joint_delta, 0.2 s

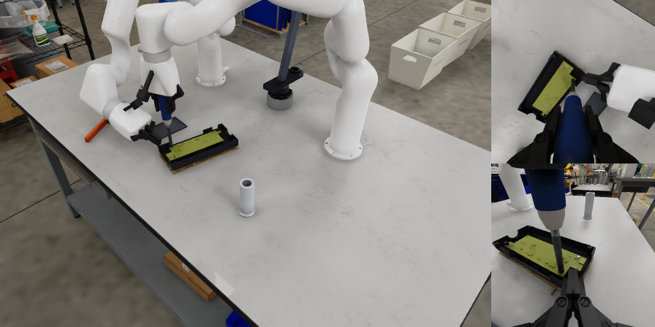R joints 5 39 -2 110 70 80 -149, 513 -90 66, -24 91 -34, 97 26 0, 0. L joints 33 20 10 97 -3 63 68, 480 -50 197, 0 -1 -100, 40 -91 1, 34. Camera 1011 800 818, -54 -52 -66, -70 72 0

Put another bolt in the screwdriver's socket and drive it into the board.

L500504500507499492500466
